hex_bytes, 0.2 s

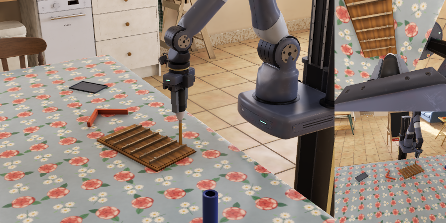R 19 613 1456, -1 100 0, 61 0 80, 36. Base. Camera 773, -1 40 92, 100 3 0

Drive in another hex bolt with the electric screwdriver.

812801809800800800FFF800800800
